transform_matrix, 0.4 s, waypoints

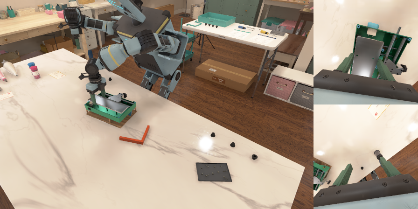R 401 -333 273, 1 1 -100, -51 -86 -1, 82. L 589 120 121, 0 -1 -100, -98 -21 0, 67. Base. Camera 1116 1015 827, -61 -52 -60, -65 76 1
right matrix: 0.862 -0.507 0.008 0.401 -0.507 -0.862 0.006 -0.333 0.004 -0.009 -1.000 0.273; gripper: 0.082
left matrix: 0.207 -0.978 0.002 0.589 -0.978 -0.207 -0.008 0.120 0.008 -0.001 -1.000 0.121; gripper: 0.067
base: 0.000 0.000 0.000

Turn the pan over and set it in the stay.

right matrix: 0.862 -0.507 0.008 0.400 -0.507 -0.862 0.006 -0.334 0.004 -0.009 -1.000 0.273
left matrix: 0.205 -0.979 0.001 0.587 -0.979 -0.205 -0.007 0.118 0.007 0.000 -1.000 0.120; gripper: 0.050
